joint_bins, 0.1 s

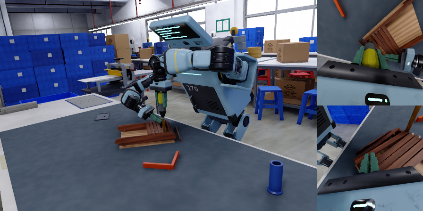R joints 89 42 -75 105 -58 63 -74, 389 -44 70, -43 75 -50, 87 50 0, 5. L joints 140 28 -97 106 107 -88 83, 464 90 208, 0 0 -100, 10 -99 0, 33. Torso joints 354. Base. Camera 1129 1002 513, -56 -79 -27, -80 59 -8

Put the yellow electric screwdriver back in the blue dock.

128 128 128 128 128 128 128 18 128 129 128 128 128 127 128 1 128 128 128 128
